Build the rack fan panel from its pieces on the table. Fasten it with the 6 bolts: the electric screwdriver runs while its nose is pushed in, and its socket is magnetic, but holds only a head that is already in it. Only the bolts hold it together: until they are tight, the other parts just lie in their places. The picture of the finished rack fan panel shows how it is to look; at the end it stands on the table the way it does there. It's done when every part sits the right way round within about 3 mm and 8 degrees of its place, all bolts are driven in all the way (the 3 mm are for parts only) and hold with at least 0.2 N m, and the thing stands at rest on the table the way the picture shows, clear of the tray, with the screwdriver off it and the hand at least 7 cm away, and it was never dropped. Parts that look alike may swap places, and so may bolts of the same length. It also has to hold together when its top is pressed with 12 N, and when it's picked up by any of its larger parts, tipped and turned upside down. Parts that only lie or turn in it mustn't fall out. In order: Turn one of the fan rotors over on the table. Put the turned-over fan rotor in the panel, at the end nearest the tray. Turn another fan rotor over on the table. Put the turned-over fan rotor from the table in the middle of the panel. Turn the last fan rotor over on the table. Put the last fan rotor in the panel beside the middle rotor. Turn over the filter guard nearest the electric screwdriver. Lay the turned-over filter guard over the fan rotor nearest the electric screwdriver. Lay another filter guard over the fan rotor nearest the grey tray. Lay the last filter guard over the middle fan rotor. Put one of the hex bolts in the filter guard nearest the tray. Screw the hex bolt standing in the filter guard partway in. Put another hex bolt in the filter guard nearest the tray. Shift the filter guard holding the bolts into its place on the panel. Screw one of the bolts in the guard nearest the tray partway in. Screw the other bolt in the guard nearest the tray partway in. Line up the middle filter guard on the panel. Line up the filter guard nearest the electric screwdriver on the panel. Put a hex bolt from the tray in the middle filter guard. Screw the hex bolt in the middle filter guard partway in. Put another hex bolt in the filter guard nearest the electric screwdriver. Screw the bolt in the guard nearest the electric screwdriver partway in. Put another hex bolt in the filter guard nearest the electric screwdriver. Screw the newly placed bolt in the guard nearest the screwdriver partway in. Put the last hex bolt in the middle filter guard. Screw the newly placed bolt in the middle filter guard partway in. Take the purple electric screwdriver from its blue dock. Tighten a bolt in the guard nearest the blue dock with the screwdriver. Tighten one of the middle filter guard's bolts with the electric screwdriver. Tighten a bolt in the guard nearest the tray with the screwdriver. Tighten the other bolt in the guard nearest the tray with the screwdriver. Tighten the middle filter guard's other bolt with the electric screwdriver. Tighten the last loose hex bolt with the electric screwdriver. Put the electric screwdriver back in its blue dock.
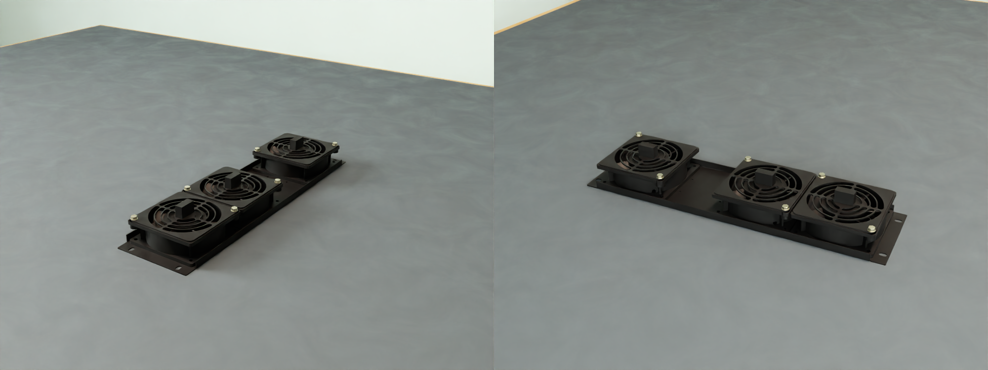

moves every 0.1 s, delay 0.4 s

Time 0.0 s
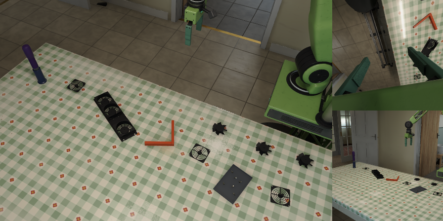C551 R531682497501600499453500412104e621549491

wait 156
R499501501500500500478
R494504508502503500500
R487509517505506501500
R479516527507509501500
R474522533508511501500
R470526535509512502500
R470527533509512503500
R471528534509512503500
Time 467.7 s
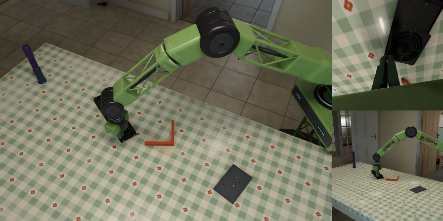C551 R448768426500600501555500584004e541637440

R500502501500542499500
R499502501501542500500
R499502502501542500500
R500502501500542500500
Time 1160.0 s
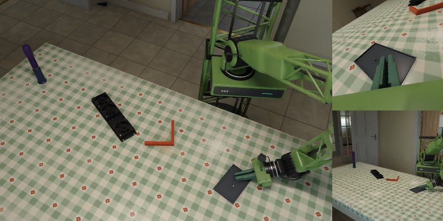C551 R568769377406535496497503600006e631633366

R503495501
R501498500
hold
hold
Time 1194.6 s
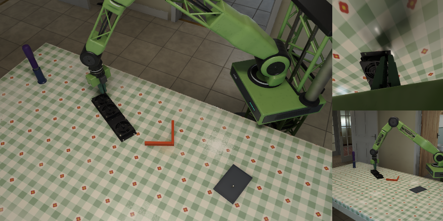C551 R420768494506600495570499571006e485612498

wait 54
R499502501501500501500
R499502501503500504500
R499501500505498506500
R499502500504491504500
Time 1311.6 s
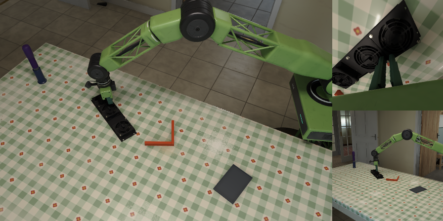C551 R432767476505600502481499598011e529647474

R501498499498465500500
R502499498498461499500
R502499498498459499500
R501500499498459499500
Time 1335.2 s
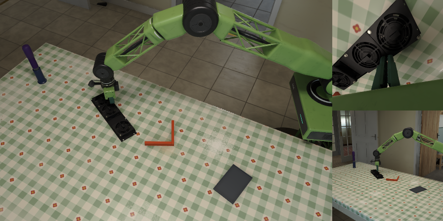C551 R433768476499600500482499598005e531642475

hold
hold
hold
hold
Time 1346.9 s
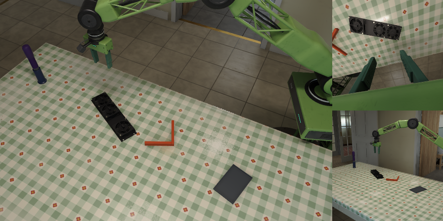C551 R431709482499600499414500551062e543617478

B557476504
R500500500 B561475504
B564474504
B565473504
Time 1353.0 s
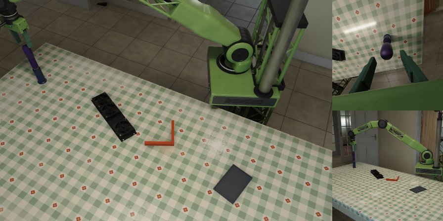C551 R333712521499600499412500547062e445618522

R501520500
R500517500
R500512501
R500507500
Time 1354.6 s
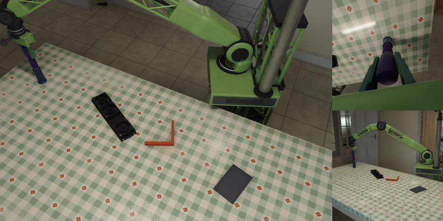C551 R334730520499600499412499547038e441624522

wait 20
R501495500
R501486500
R500475500
R500467501
R499464502
R499462503
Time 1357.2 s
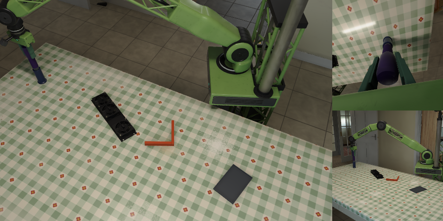C551 R334730520499600500412499547038e441624522

R502464502
R508465501500501500500
R519474500500502501500
R533488502500504501500
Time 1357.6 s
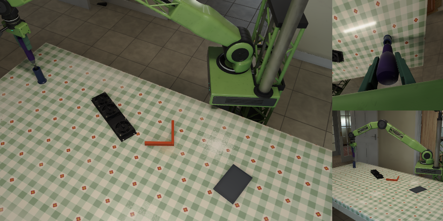C551 R334716520500600499412500547038e444620522

R543500503500506500500
R546507503500506500500
R544512502501505500500
R544513502501505500500
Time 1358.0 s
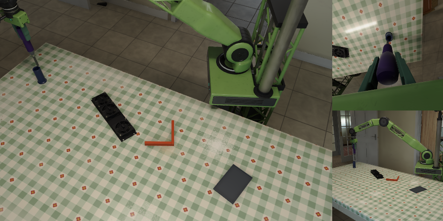C551 R339704521499600499413499549038e449612522

R540515502500505499500
R534514502500504499500
R524511502
R516507500500501500500
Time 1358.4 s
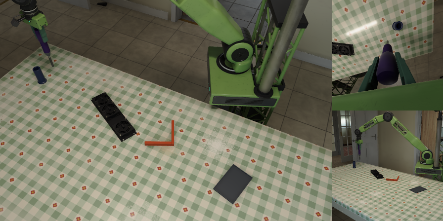C551 R358708522498600500417498556038e462597523

R509503500500501500500
hold
hold
hold
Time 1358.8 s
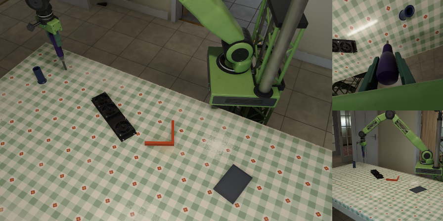C551 R371714522499600501420499560038e469590523

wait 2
B496502500
B487507500
B474512500
R501498499 B462517500
B453521500
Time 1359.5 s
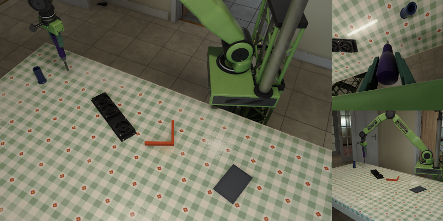C551 R373715522499600501420498560038e470589523

B446524499
B443526499
B443526500
B445524500
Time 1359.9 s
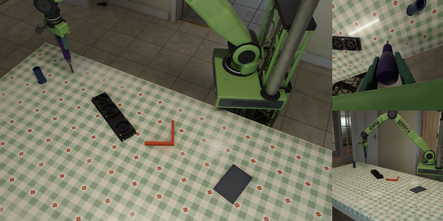C551 R380715518499600501420499560038e479589518

B450522500
B458519499
B468515500
B480509500
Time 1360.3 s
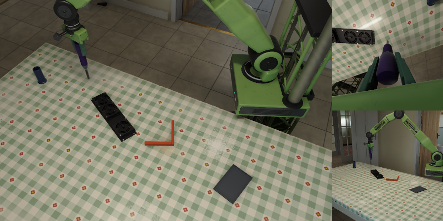C551 R405715505499600501420498560038e503589506

B492503500
hold
hold
hold
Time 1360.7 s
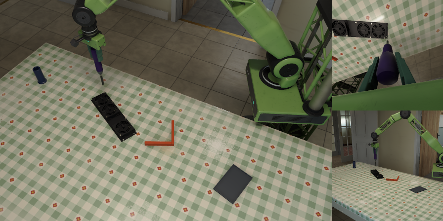C551 R424715496498600501420498561038e521589496

hold
hold
hold
hold
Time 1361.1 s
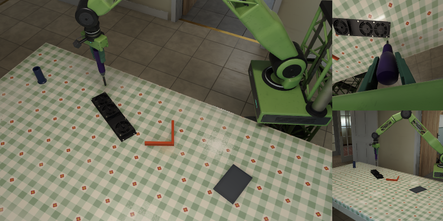C551 R425715495499600501420499561038e522589495

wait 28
R499502498
R497508494
R495513492
R495513493
R497510496
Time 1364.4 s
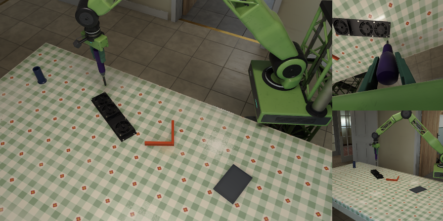C551 R425715495499600501420498561038e523589495

R498509498
R500506500
R500502500
hold
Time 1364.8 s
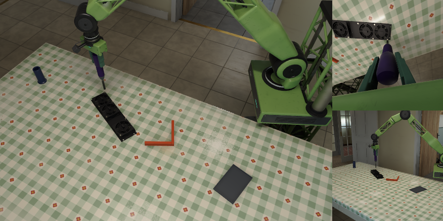C551 R424719492499600501420499561038e520592494

R500499500
hold
hold
hold
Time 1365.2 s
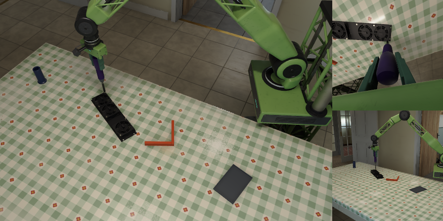C551 R423723492499600501420498561038e518593493

R500500500
R500501501
R500501501
R500501500
hold
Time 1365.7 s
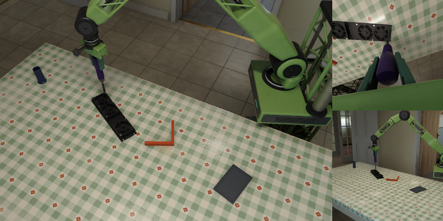C551 R423723492499600501420498561038e518594493

R500501500
R500501500
R500502500
hold
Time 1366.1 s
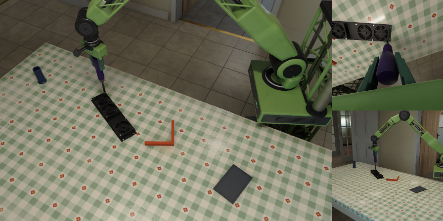C551 R423724492499600501420498561038e518594494

R500503501
hold
R499503501
hold
hold
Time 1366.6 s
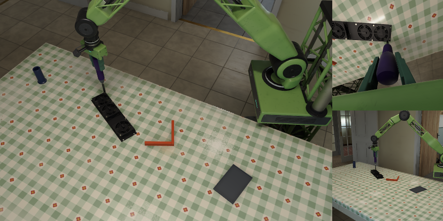C551 R423724492499600501420498561038e517594494

R500501500
R500502500
hold
R500502500
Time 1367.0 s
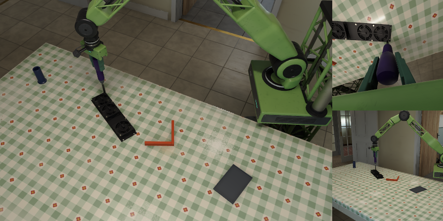C551 R423725492499600500420499561038e517595494

R500503500
hold
R500503500
hold
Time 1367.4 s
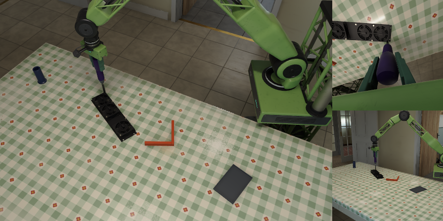C551 R423725492499600500420499561038e517595494

R500503499
hold
hold
R499503500
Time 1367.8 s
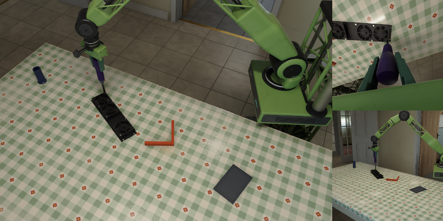C551 R423725492499600500420499561038e517595494

hold
R499503501
hold
R499504500
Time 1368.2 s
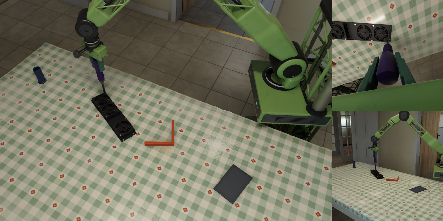C551 R423725492499600501420498561038e517595493

hold
hold
hold
hold
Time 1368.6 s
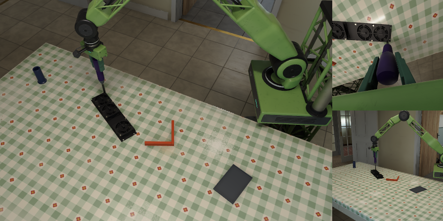C551 R423725492499600500420499561038e517595494

hold
hold
hold
hold
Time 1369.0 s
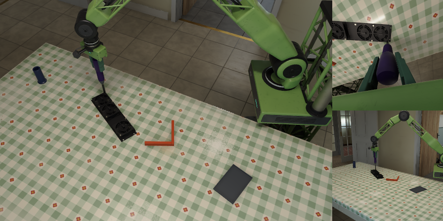C551 R423726492499600501420499561038e516595494

hold
hold
hold
hold
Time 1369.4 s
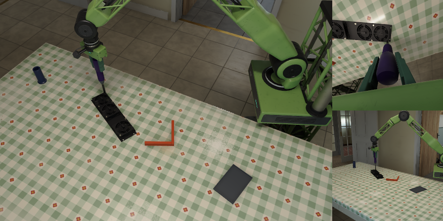C551 R423726492499600501420499560038e516595493

hold
R499502500
R499499501
R498498503499500500500
R496500506497500499500
R494500509495500497500
R491500511494500496500
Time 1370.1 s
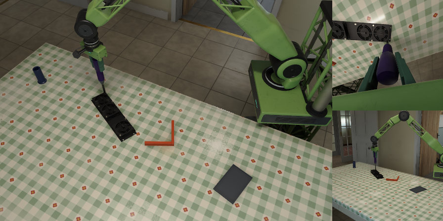C551 R423726492499600501420499561038e516595493

R490500513494500495500
R489501514493500495500
R489502515493500495500
R489503515493501495500
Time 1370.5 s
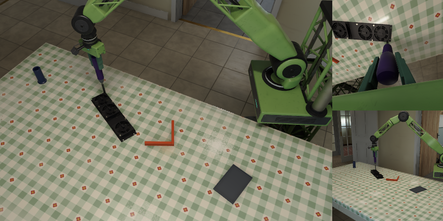C551 R421725494503600495420505560038e515597497

R490504515493501494500
R490505514492500494500
R491505513492500495500
R492505511493500496500
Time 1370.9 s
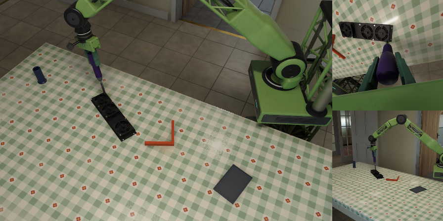C551 R417726499512598482421520558038e508605505

R493504509495500497500
R494503507496500497500
R495500506497500498500
R496497504
